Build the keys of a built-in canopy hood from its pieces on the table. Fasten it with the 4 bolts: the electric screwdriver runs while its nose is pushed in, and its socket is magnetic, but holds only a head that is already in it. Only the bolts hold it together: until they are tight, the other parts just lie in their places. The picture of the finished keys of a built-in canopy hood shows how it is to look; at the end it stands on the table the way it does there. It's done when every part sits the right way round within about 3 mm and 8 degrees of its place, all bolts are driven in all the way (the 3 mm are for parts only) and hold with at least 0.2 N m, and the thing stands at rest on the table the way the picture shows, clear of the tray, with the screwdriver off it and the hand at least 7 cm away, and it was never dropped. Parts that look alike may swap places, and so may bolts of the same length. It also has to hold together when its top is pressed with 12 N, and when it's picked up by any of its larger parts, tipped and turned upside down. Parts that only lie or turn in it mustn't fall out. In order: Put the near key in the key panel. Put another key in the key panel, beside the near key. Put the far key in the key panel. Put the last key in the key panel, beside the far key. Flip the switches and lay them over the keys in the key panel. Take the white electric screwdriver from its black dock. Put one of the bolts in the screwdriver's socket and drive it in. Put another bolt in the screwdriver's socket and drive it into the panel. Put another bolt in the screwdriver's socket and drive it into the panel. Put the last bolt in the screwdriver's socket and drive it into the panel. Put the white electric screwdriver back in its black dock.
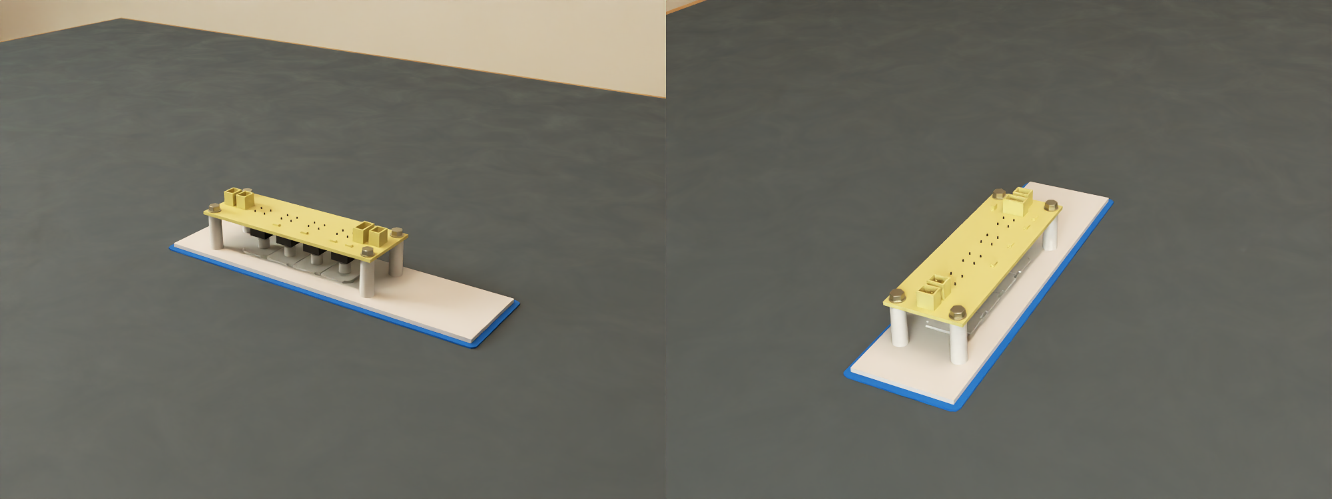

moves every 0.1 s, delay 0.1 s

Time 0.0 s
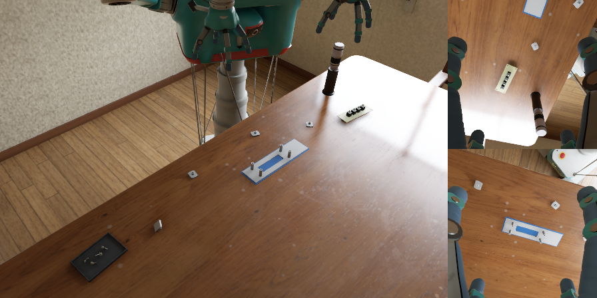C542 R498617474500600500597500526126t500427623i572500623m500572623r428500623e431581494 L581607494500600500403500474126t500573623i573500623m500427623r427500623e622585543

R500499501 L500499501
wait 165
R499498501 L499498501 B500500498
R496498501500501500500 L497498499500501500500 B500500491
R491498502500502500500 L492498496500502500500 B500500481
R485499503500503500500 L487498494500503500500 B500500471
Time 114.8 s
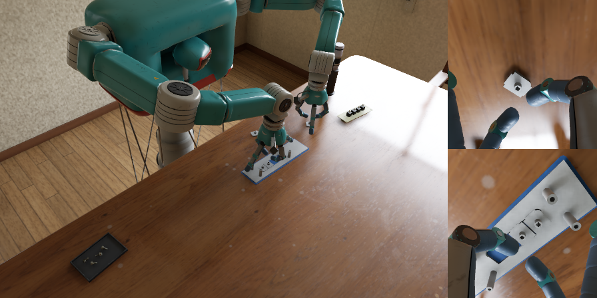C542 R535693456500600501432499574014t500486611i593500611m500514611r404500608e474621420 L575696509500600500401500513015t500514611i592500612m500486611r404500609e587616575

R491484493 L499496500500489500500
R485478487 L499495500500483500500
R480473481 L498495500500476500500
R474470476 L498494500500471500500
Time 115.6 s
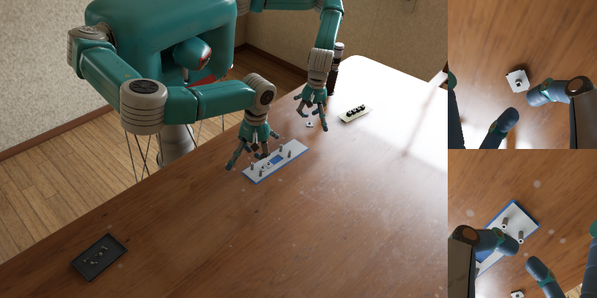C542 R519677440500600501432500574014t500486611i593500611m500514611r404500608e458609403 L574693508500600500412501453015t500514611i592500612m500486611r404500609e587616575

R461490464 L497496499500468500500
R461491464 L497496499500467500500
R462492464499500500500 L496497499500467500500
R462494464 L496499499500467500500
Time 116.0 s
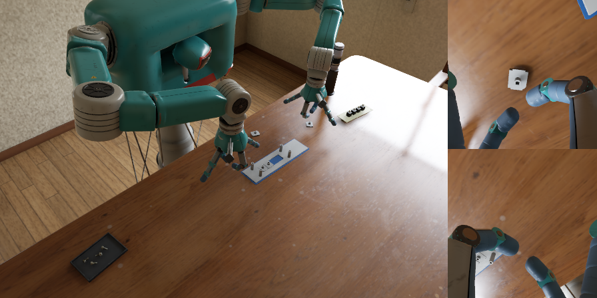C542 R504672424500600501432500574014t500486611i593500611m500514611r404500608e439606393 L573692508500600500444500417015t500514611i592500612m500486611r404500609e587616575

R464496466 L497501499500469500500
R468499470 L498503499500473500500
R475500476 L498505500500479500500
R483501483 L499506500500486500500e500502497
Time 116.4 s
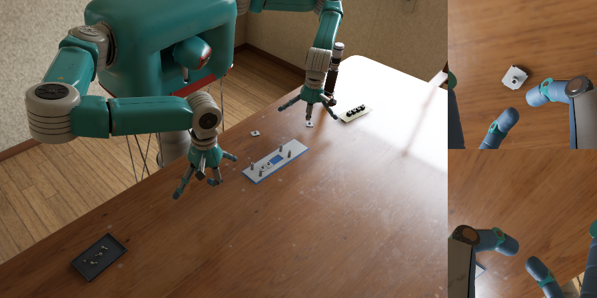C542 R487671407501600500432500574014t500486611i593500611m500514611r404500608e417604389 L571693507500600500489500401015t500514611i592500612m500486611r404500609e587619575

R490502490 L499505500500492499500
R495503496 L500502500
L499501501
hold
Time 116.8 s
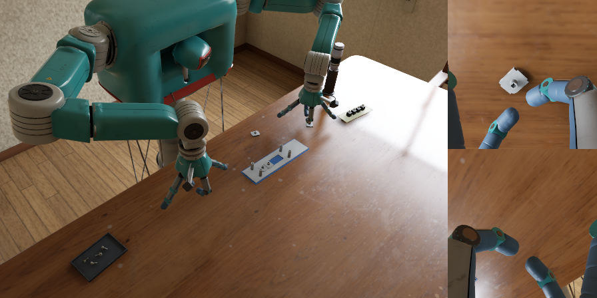C542 R484673404501600500432500574014t500486611i593500611m500514611r404500608e414604389 L571696507501600500500500400015t500514611i592500612m500486611r404500609e587619574

hold
hold
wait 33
L501500501
L502503500
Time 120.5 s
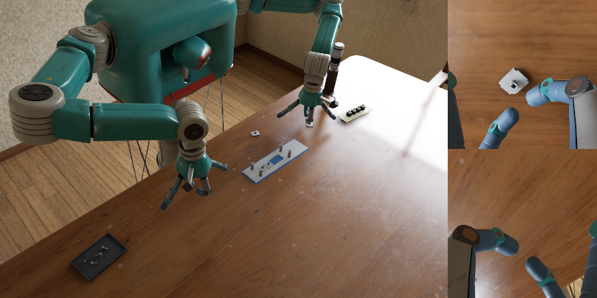C542 R484673404500600500432500574014t500486611i593500611m500514611r404500608e414604389 L571696507501600500499500400015t500514611i592500612m500486611r404500609e587619574

L503505500
L503506500
L503505500
L503505501
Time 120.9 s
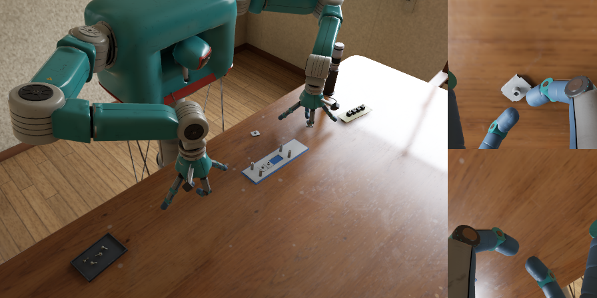C542 R484673404500600500432500574014t500486611i593500611m500514611r404500608e414604389 L573698507501600500500500400015t500514611i592500612m500486611r404500609e587621573

L503504501
L502504500
L502503500
L501502501
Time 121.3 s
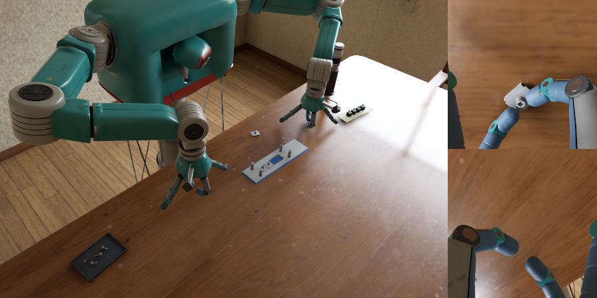C542 R484673404500600500432500574014t500486611i593500611m500514611r404500608e414604389 L574701507501600500500500400015t500514611i592500612m500486611r404500609e587622573

L501501501
hold
hold
Lt500496500i504500496m500505500
hold
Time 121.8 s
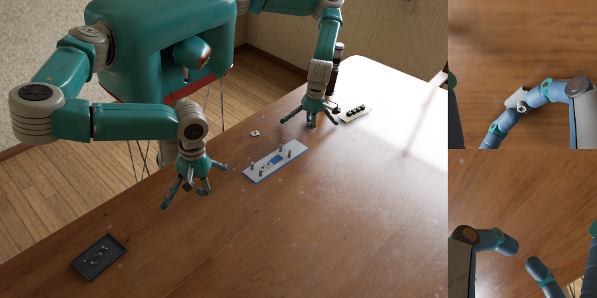C542 R484673404500600500432500574014t500486611i593500611m500514611r404500608e414604389 L574702507501600500499500400014t500514611i592500612m500487611r404500609e587623573

Lt500496500
Lt500496501m500500501
Lt500496501
Lt500500499i504500497m500502499
Lt500501499i502500498r502500502
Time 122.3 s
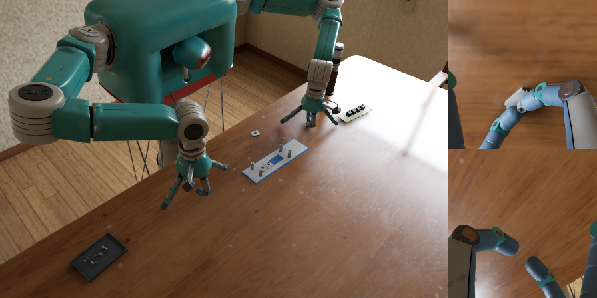C542 R484673404500600500432500574014t500486611i593500611m500514611r404500608e414604389 L574702507501600500499500400005t500508611i592500612m500489611r404500609e587622573

Li501500499r503500502
Li499500501r503500502
L500497500i497500503
L499494500r503500503
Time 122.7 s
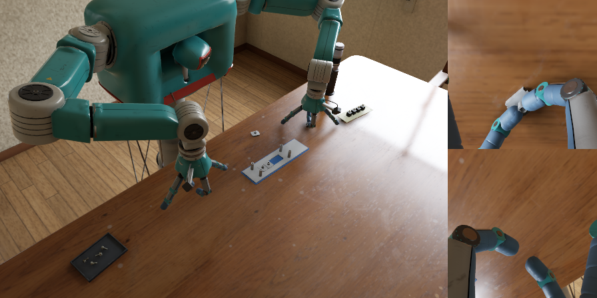C542 R484673404500600500432500574014t500486611i593500611m500514611r404500608e414604389 L574702507501600500499500400005t500509610i594500611m500491610r407500611e587623573

L499489499500502501500i499500501
L498483498500506501500
L497476496500512500500r501500500
L494472493500518500500r499500499
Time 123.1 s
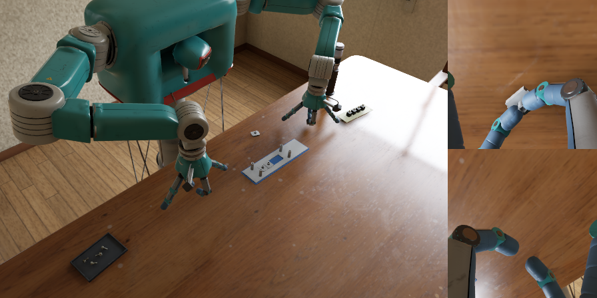C542 R484673404500600500432500574014t500486611i593500611m500514611r404500608e414604389 L574697506500600500493500400006t500510610i592500612m500491610r409500613e587621573

L491470489501525501500
L489470487501531501500
L487472484501534502500
L485476481501534502500
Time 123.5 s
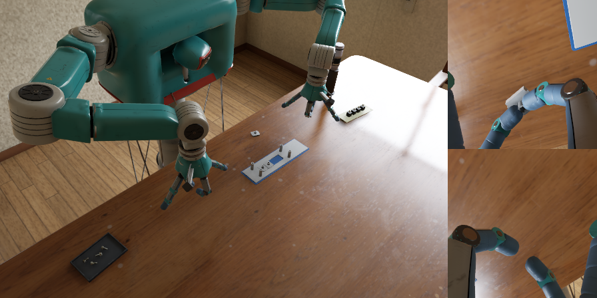C542 R484673404500600500432500574014t500486611i593500611m500514611r404500608e414604389 L570685501499600501455501411006t500510610i592500612m500491610r411500615e587615570

L484480478500534502500
L482482477500535502500
L481486476500535502500e497495469
Re501497500 L480490475500535502500
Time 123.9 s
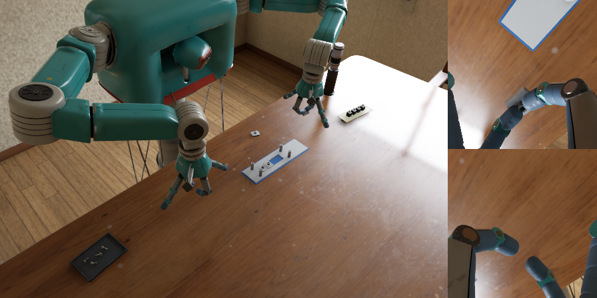C542 R484673404500600500432500574014t500486611i593500611m500514611r404500608e414604389 L563677491497600503417499445006t500510610i592500612m500491610r411500615e587613559

L480494475500535502500e493501468
L480496474500535502500
L479505476500535503500
L481506475499535503500
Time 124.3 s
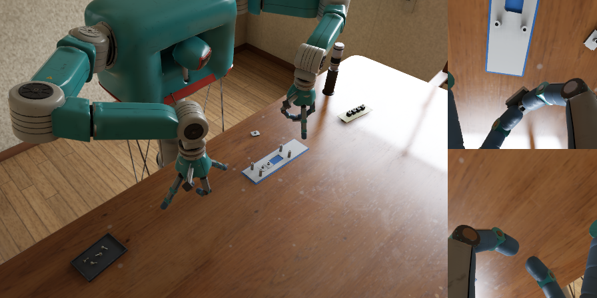C542 R484673404500600500432500574014t500486611i593500611m500514611r404500608e414604389 L555676480496600505400496494006t500510610i592500612m500491610r411500615e585613545

L482511477499535503500
L483515479499534503500
L484520480499533503500
L486524483499531503500
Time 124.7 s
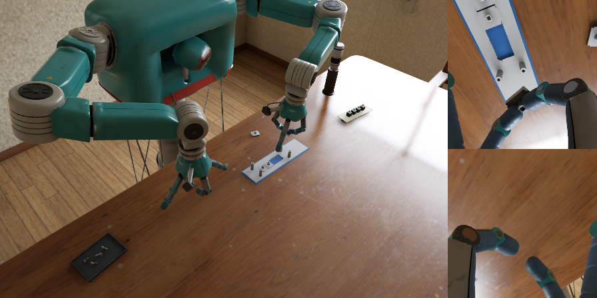C542 R484673404500600500432500574014t500486611i593500611m500514611r404500608e414604389 L548682470495600507410492544006t500510610i592500612m500491610r411500615e580618533

L488525486499526503500
L491525490499520502500
L494522493499512501500
L496518496499506500500
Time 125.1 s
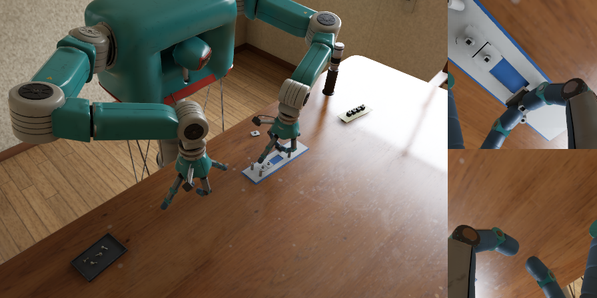C542 R484673404500600500432500574014t500486611i593500611m500514611r404500608e414604389 L543693464493599508431489572006t500510610i592500612m500491610r411500615e575625525

L498511499
L499504500
hold
L500499501500500500500
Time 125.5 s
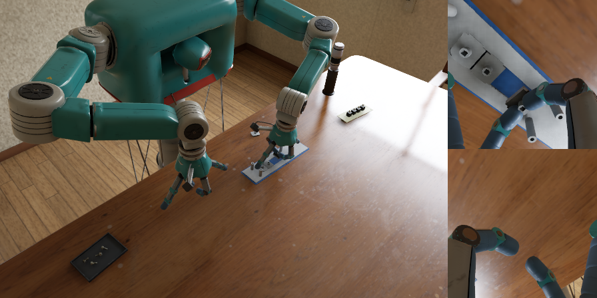C542 R484673404500600500432500574014t500486611i593500611m500514611r404500608e414604389 L543698463494599508434490574006t500510610i592500612m500491610r411500615e573628524

hold
hold
hold
L499498500
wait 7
L500499501
L500502501499500500500
L500504501498500500500
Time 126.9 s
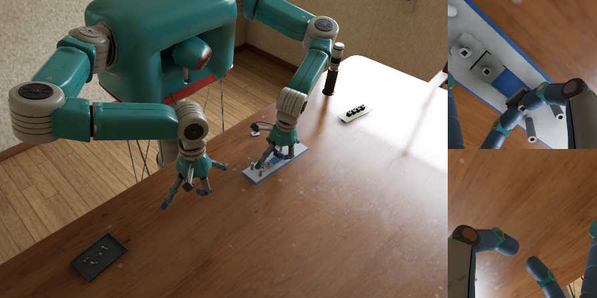C542 R484673404500600500432500574014t500486611i593500611m500514611r404500608e414604389 L543698463494599508434490574006t500510610i592500612m500491610r411500615e573628524

L499504501
L499502501
L499502500
L500501500
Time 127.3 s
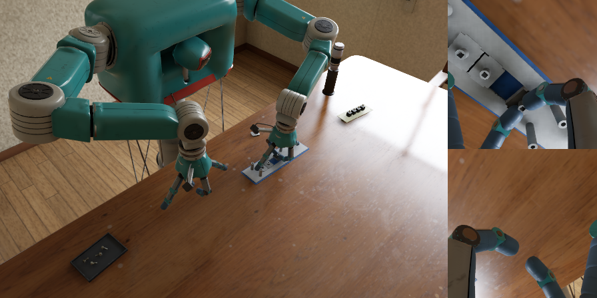C542 R484673404500600500432500574014t500486611i593500611m500514611r404500608e414604389 L543700463494600506434491574006t500510610i592500612m500491610r411500615e574629525

L500501501
L500500500
L500500500
L501499499
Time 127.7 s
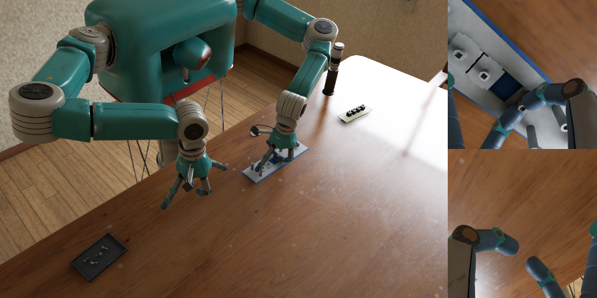C542 R484673404500600500432500574014t500486611i593500611m500514611r404500608e414604389 L543701463494600506434491574006t500510610i592500612m500491610r411500614e573630525

L501499499
L501499499499500499500
L500499500497500497500
L499499501495500496500
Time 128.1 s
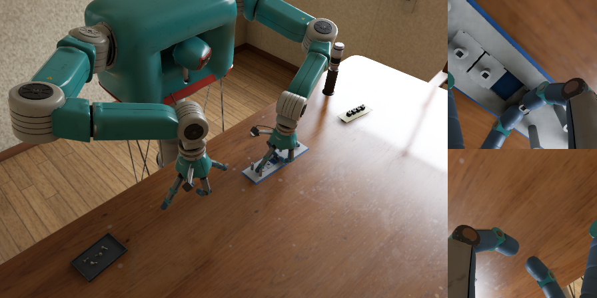C542 R484673404500600500432500574014t500486611i593500611m500514611r404500608e414604389 L543701463496600505434494574006t500510611i592500612m500491610r410500614e573629524

L500498502495500496500
L501498503496500497500
L500499503
L500500502
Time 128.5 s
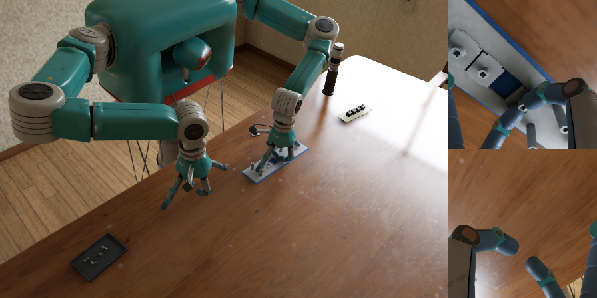C542 R484673404500600500432500574014t500486611i593500611m500514611r404500608e414604389 L544701463500600500433501575006t500510611i592500612m500491610r410500614e574629526

hold
hold
hold
hold
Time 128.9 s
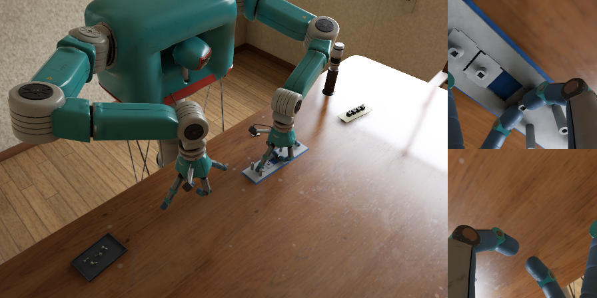C542 R484673404500600500432500574014t500486611i593500611m500514611r404500608e414604389 L544702463501600500433500575006t500510610i592500612m500491610r410500614e575629526

Lr498500499
hold
Lt500501500m500499500r500500499
Lt500502500m500498500r501500501
Lt500503500m500497500r502500502
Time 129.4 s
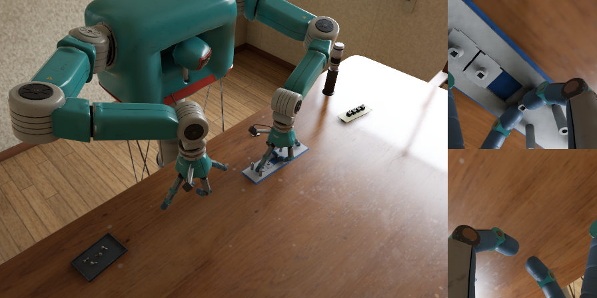C542 R484673404500600500432500574014t500486611i593500611m500514611r404500608e414604389 L544702463500600500433500575007t500511611i592500612m500491610r410500613e575629526

Lr501500501
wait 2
Lr501500501
L499497500r503500502
L499494500r501500501
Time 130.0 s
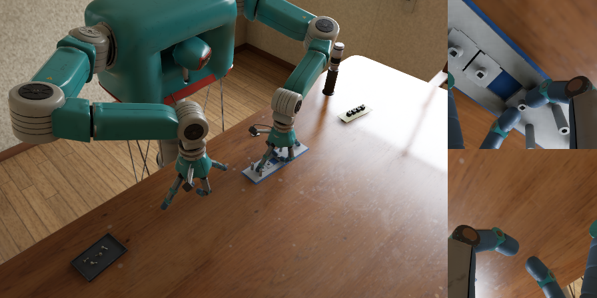C542 R484673404500600500432500574014t500486611i593500611m500514611r404500608e414604389 L544702463500600500433500575012t500513610i592500612m500488610r410500614e575629526

L499488500r502500501
L500481500i501500499m500499500r498500499
L499479501i502500498r496500496
L499482501i503500497m500498501r494500495
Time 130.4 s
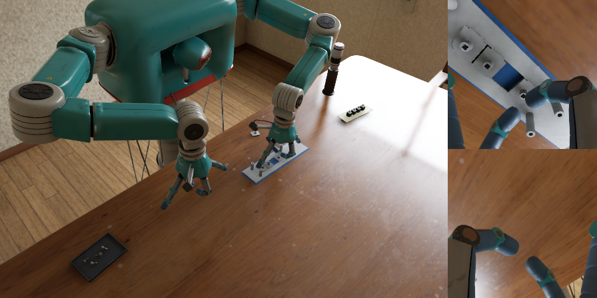C542 R484673404500600500432500574014t500486611i593500611m500514611r404500608e414604389 L544696463500600499433501575012t500513610i592500612m500488610r411500614e575627526

L500489500t500501501r494500495
L500494500
Li505500495
L499498501
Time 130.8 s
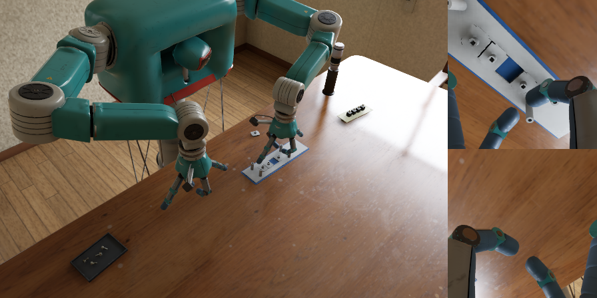C542 R484673404500600500432500574014t500486611i593500611m500514611r404500608e414604389 L544693463500600499433500575014t500514611i592500612m500486611r405500609e576624527

hold
Li503500497
Li503500497
hold
hold
Li505500495
hold
hold
Li503500497
Li503500497
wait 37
L499497501
L498492503500497500500
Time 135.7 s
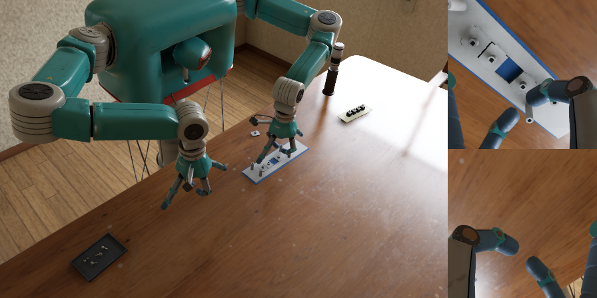C542 R484673404500600500432500574014t500486611i593500611m500514611r404500608e414604389 L544693463500600499433500575014t500514611i593500612m500486611r404500609e576624527

L497486506500492500500
L494478511500486500500
L490473517500480500500
L486471525500473500500
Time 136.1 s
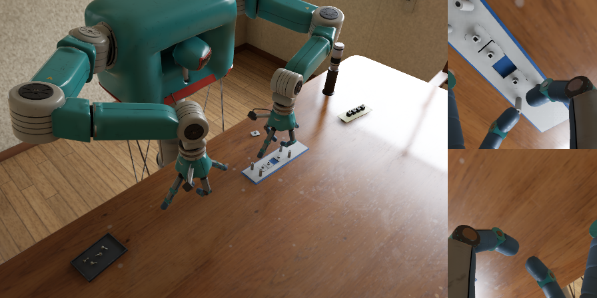C542 R484673404500600500432500574014t500486611i593500611m500514611r404500608e414604389 L542686467500600499423500564015t500514611i593500612m500486611r404500609e577621528

L482473532500468500500
L479483537500466500500
L478495540501466500500
L479510539501466500500
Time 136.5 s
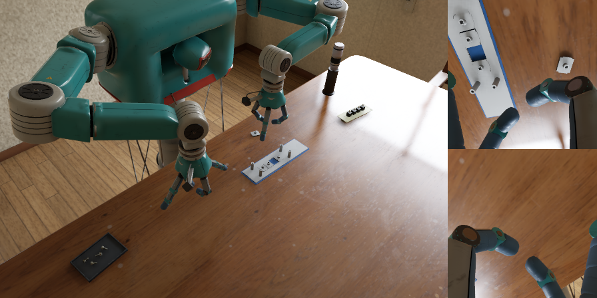C542 R484673404500600500432500574014t500486611i593500611m500514611r404500608e414604389 L534678480500600499402501522015t500514611i593500612m500486611r404500609e581617534

L482521534500468500500
L485528527500473501500
L489530519500479501500
L493526512501486500500
